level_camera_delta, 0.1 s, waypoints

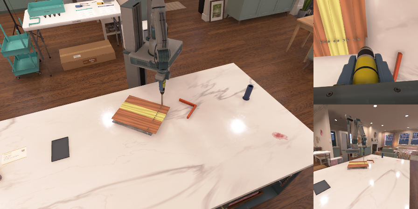R 24 844 1007, -1 100 0, 40 0 92, 32. Base. Camera 1047, -1 70 71, 100 1 0

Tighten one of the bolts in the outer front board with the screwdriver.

R500506500499500499490 B500500500
